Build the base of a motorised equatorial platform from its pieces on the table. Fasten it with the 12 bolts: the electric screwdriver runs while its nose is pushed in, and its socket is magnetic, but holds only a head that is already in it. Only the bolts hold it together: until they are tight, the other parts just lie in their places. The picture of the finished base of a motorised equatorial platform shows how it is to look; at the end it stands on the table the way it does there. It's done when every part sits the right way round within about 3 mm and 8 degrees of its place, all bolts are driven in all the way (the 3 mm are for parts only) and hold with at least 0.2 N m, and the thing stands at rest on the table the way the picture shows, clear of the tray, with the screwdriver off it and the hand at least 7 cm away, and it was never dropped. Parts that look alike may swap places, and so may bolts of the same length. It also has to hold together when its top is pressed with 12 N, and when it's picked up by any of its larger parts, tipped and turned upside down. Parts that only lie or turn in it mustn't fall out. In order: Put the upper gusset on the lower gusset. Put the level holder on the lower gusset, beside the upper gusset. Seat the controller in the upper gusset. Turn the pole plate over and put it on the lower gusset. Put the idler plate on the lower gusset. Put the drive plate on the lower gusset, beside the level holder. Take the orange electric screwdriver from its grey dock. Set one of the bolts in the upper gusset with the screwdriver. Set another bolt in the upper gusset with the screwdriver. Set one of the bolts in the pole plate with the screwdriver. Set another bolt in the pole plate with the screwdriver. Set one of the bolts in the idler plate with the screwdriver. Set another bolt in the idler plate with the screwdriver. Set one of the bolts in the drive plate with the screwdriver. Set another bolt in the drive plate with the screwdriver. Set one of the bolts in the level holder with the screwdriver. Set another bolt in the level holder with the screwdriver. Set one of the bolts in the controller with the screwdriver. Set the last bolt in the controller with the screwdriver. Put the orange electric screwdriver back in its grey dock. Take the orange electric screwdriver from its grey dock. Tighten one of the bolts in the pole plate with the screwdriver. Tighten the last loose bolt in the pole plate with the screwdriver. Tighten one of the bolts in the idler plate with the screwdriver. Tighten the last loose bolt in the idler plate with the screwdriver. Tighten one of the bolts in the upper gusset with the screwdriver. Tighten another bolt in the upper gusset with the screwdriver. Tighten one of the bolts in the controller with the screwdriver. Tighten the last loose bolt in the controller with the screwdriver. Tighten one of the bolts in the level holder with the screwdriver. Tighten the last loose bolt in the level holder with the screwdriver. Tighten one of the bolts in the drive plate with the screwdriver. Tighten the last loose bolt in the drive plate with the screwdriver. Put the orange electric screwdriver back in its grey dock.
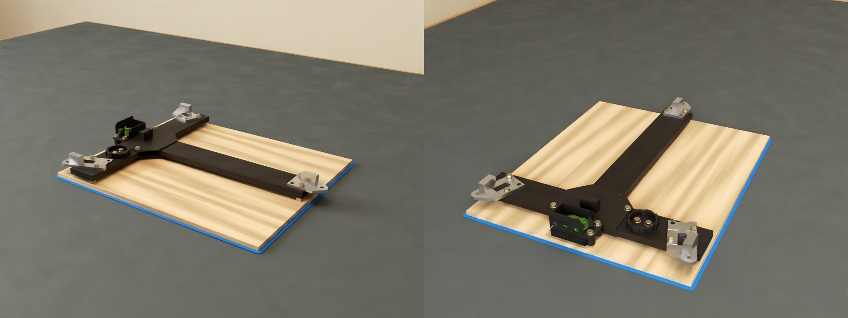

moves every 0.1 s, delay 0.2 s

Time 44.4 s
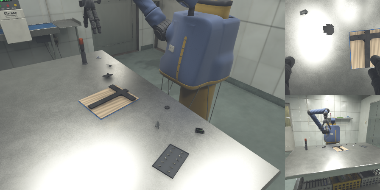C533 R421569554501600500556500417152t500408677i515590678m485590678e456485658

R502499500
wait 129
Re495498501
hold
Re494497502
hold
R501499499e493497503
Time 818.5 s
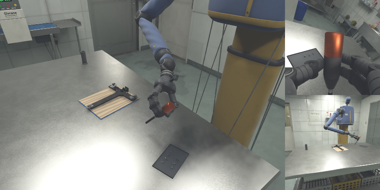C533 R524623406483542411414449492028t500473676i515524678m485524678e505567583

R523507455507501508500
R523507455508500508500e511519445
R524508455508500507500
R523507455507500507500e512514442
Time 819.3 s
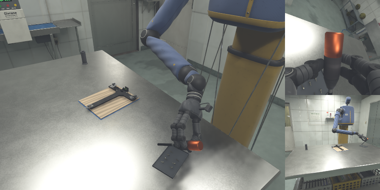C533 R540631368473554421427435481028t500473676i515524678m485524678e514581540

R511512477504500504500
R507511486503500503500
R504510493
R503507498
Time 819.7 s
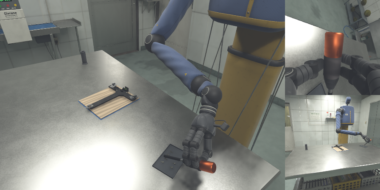C533 R547637354468558425432431475028t500473676i515524678m485524678e520583521

R502503500
R502501500
hold
hold
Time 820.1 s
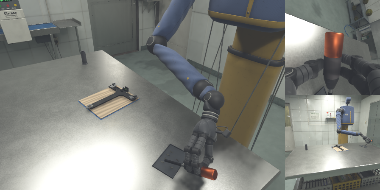C533 R547641352467559426433431474028t500473676i515524678m485524678e522584518

hold
hold
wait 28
R502502502500499501500
R502505504500498501500
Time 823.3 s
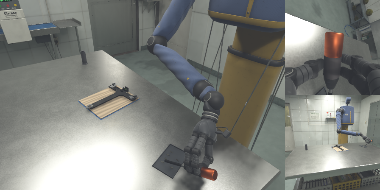C533 R547641352467559426433431474028t500473676i515524678m485524678e522584518

R501507504500498500500
R501507503e499500503
R501506502
R501503501
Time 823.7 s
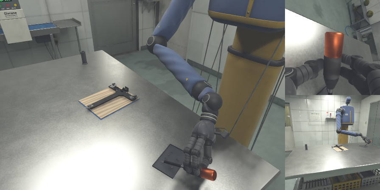C533 R548644353469559426433430473028t500473676i515524678m485524678e522584520

R501501501
R500499502
R499498502
R499498502
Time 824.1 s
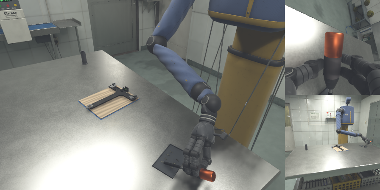C533 R547646354469559426433431473028t500473676i515524678m485524678e522584520

R499499502
R499499503
R499499503
R499500503
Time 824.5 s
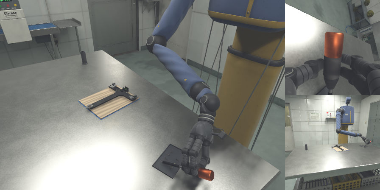C533 R546646355469559426433431473028t500473676i515524678m485524678e522584521

R498500502
R498499502
R498499503
R499499505500499500500
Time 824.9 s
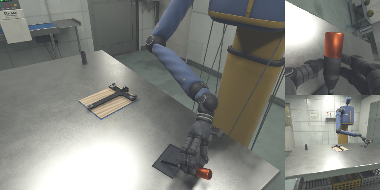C533 R545646356469559426433431473028t500473676i515524678m485524678e521584523

R503499508500494500500e489495511
R508499513500489501500
R511499520500482500500
R512499527500476500500e468480534
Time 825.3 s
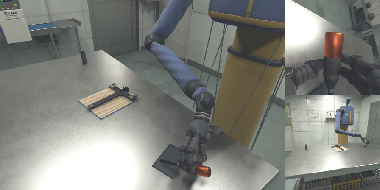C533 R545646358473559424435430469028t500473676i515524678m485524678e519583526

R511499532500473500500
R509499534500471499500e459466528
R505499534500470499500
R500498531501471499500
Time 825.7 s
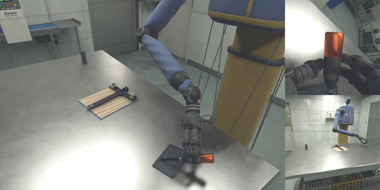C533 R552647372505558419453430446028t500473676i515524678m485524678e503572541

R497499530501471499500e464462505
R494498529501471499500
R490497527501472499500
R488497522501475500500
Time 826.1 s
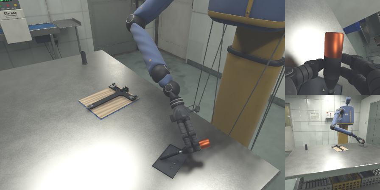C533 R552647386537558428479430432028t500473676i515524678m485524678e489557545

R488497515501480500500e480472482
R489497509501484499500
R489498504501488500500
R490498500501491500500
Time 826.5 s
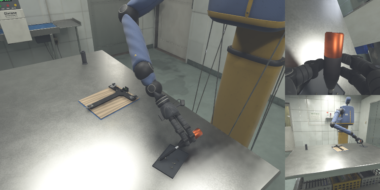C533 R547646394557558442500430429028t500473676i515524678m485524678e481546540

R493498498
R495499497500498500500
R497499497
R498499497
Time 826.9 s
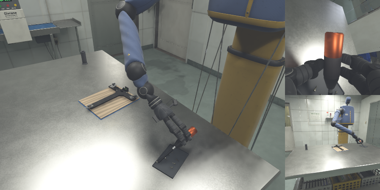C533 R543646394562558447506430429028t500473676i515524678m485524678e479543536

R500499498
hold
hold
hold
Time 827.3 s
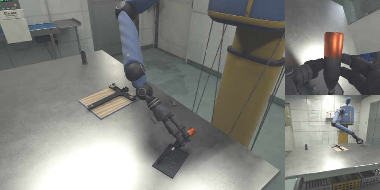C533 R542647393562558448506430429028t500473676i515523678m485524678e479543534

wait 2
R501498499
R500498499
R499498499501499500500
hold
R500498499500500500500
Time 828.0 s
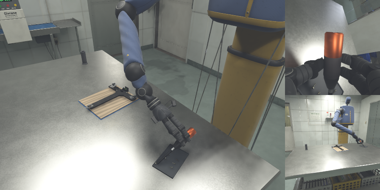C533 R542647392562559448506430429028t500473676i515523678m485524678e479543534

R500498499
R499498499
hold
R500499499
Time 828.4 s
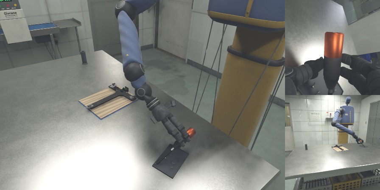C533 R541646392562559448507430429028t500473676i515523678m485524678e479542533

R500499499
hold
R500498500
hold
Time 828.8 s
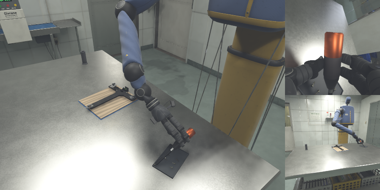C533 R541647392562559448507430429028t500473676i515523678m485524678e479542533

hold
hold
hold
hold
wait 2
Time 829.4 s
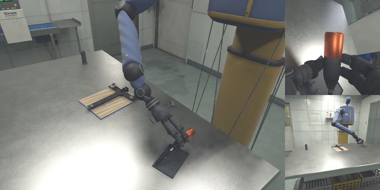C533 R541647392562559448507430429028t500473676i515523678m485524678e478542533

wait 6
R501498500
R502496501
R503494501
R506492502
R508492502
R508493502
R506496501
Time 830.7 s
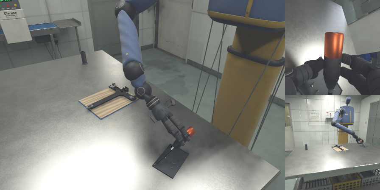C533 R542645392562559448507430429028t500473676i515523678m485524678e478542534

hold
hold
hold
hold
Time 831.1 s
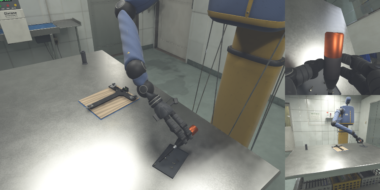C533 R544644393562559448507430429028t500473676i515523678m485524678e478542535

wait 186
R501495500
R501492500e496494499
R500488500499499503500
R499486500499497506500
R498486501498494510500
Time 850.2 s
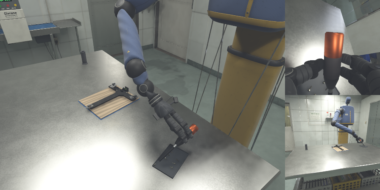C533 R544641393562559448508430429028t500473676i515523678m485524678e477540535

R497487502496492514500
R493490502495489519500
R490496503495486523500
R488498502496484524500e489471479
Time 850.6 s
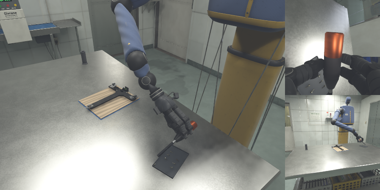C533 R542637394556567451526430434028t500473676i515523678m485524678e474534534

R488500503496483525500
R488499502497482525500
R487500503498482524500e493472472
R487499503499481524500
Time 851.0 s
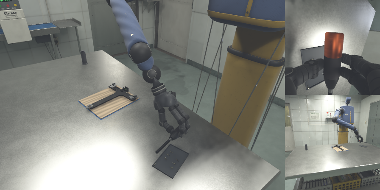C533 R535638395537583458569445453028t500473676i515523678m485524678e468520524

R488500504501480524500
R487500504502479523500
R487499503503479522500e501473464
R487498503505479522500
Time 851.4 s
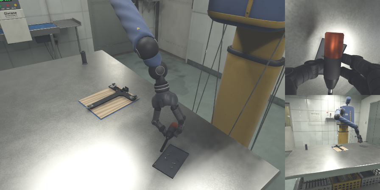C533 R528639397518592466594474479027t500474676i515523678m485524678e466509511

R488499503506479521500
R488499502507479521500
R488499502508478521500e513476454
R488498502509478520500
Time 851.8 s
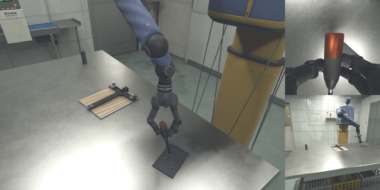C533 R522640399500597475600502506027t500474676i515524678m485524678e468500499

R489499502511478519500i500485495
R489500502512478519500e522491456
R488500502513479518500e521503465
R489501502514480517500e521511470
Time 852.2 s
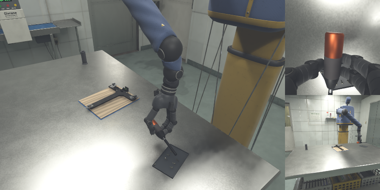C533 R516640400478596484587526541027t500474676i515524678m485524678e474491479

R490500502515481516500e521516473
R492500501514483514500
R495501501511487512500
R498500500508491509500
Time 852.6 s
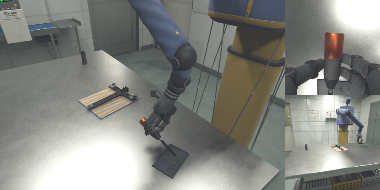C533 R509641401459591494562533571027t500474676i515524678m485524678e482493467

R500500500505494506500
R501499500503497503500
hold
hold
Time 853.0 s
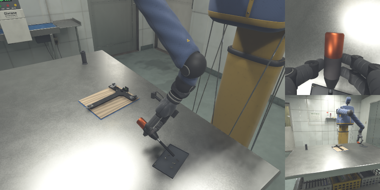C533 R507641401450586497549531582027t500474676i515524678m485524678e489494457

hold
hold
hold
R502498500
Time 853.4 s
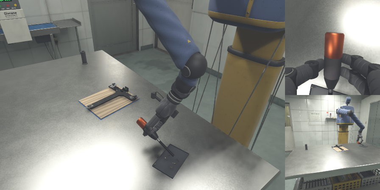C533 R507641402450586497548531582027t500474676i515524678m485524678e490494457

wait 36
R502499500
R504501501499501499500
R506503502
R506505502
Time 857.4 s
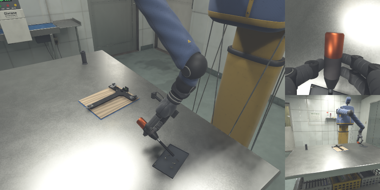C533 R508642402450586497549531582027t500474676i515524678m485524678e490495457

R505506501
R504504500
R503502500m500484494
R503500499
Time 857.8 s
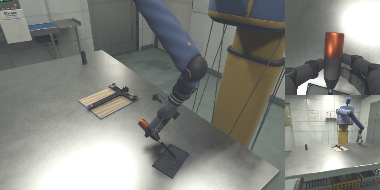C533 R509645402450587497550531581027t500474676i515524678m485524678e490497457

R503499498
R503498498
R503498498
R504497498
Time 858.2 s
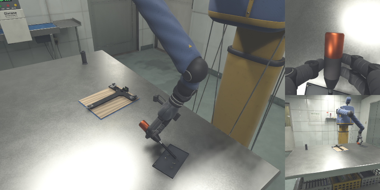C533 R510646402450587497550531581027t500474676i515524678m485524678e491498456

R505497498
R505498498
R504499498
R504500498
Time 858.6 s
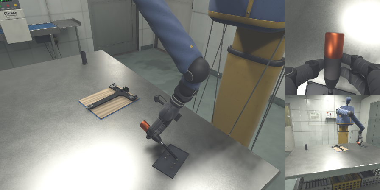C533 R511645401450587497550531581027t500474676i515524678m485524678e492498456

R505500497
R506499497500501500500
R506499499500502500500
R509499504500506500500
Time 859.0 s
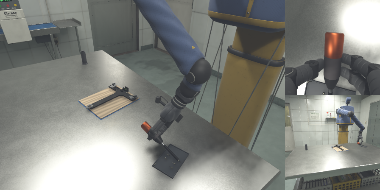C533 R513646400450587497550531581027t500474676i515524678m485524678e493499454

R514498509500511500500
R519498513500517500500e513506488
R523498514500521500500e520497478
R527497513500524500500e525492472
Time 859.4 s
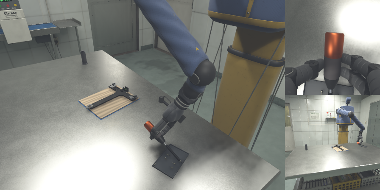C533 R516646402451587502557531576027t500474676i515524678m485524678e495502453

R530497510501526500500e525495475
R533497507501529500500e526498476
R534498504501530500500e522505483
R531498502501527500500e517507488
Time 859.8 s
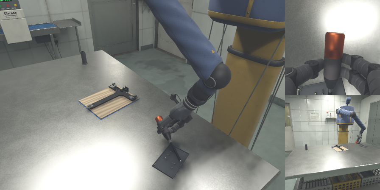C533 R527646408454587518580531551027t500474676i515524678m485524678e504500443

R526498500500524500500e515501488
R523498496500521500500e513502490
R518498493500519499500
R513498492500515499500e507504496
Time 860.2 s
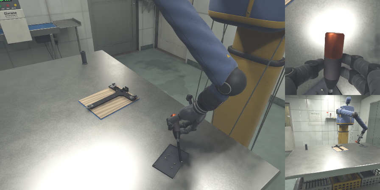C533 R540646410465587535594531515027t500474676i515524678m485524678e512501436

R507498492500510500500e509497493
R506497490500508500500e510496492
R505498489500508500500e508498493
R504498487500509500500
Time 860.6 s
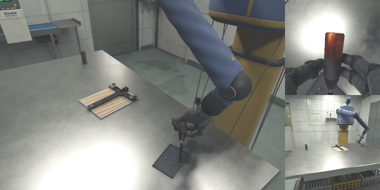C533 R546646407474587542595531494027t500474676i515524678m485524678e516501434

R503498487500508500500
R499498488500506500500
R497499490500503500500
R495498490499501500500
